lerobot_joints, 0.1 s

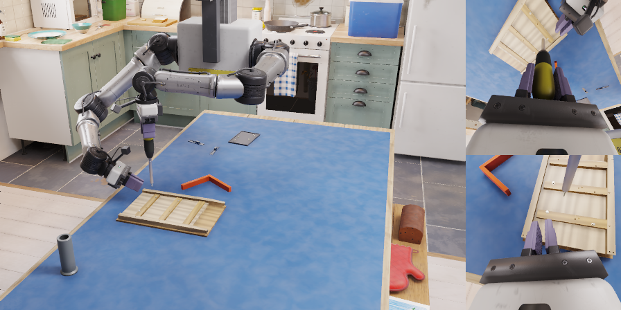R joints 47 38 -66 78 -60 65 -95, 513 -132 65, -20 84 -51, 95 29 10, 10. L joints 88 5 -85 80 87 -94 20, 536 -68 279, 1 -2 -100, -81 -58 1, 32. Torso joints 496. Base. Camera 1904 647 877, -87 -27 -41, -30 95 0
{"right_j1.pos": 47.1, "right_j2.pos": 38.0, "right_j3.pos": -66.1, "right_j4.pos": 78.4, "right_j5.pos": -59.8, "right_j6.pos": 64.9, "right_j7.pos": -95.1, "right_grip.pos": 10, "left_j1.pos": 88.2, "left_j2.pos": 5.5, "left_j3.pos": -84.6, "left_j4.pos": 79.9, "left_j5.pos": 87.1, "left_j6.pos": -93.9, "left_j7.pos": 19.7, "left_grip.pos": 34, "t1.pos": 496.4, "forward.pos": 0.0, "left.pos": 0.0, "turn_left.pos": 0.0}

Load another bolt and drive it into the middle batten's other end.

{"right_j1.pos": 50.4, "right_j2.pos": 42.2, "right_j3.pos": -70.6, "right_j4.pos": 85.7, "right_j5.pos": -70.1, "right_j6.pos": 60.8, "right_j7.pos": -93.6, "right_grip.pos": 13, "left_j1.pos": 87.6, "left_j2.pos": 7.9, "left_j3.pos": -85.5, "left_j4.pos": 76.1, "left_j5.pos": 86.6, "left_j6.pos": -92.5, "left_j7.pos": 13.5, "left_grip.pos": 0, "t1.pos": 499.6, "forward.pos": 0.0, "left.pos": 0.0, "turn_left.pos": 0.0}
